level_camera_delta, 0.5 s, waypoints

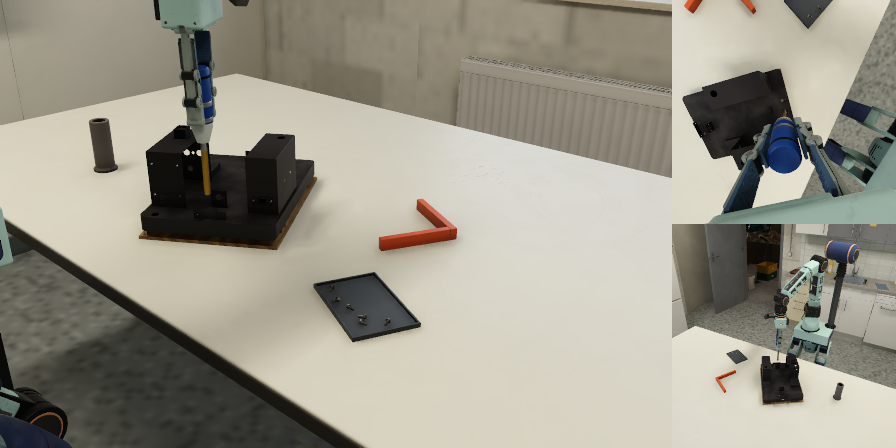R -204 293 1050, 0 100 0, -18 0 -98, 36. Base. Camera 514, 0 42 91, 100 0 0

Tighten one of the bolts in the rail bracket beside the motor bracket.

R486521503500500500464 B500500500
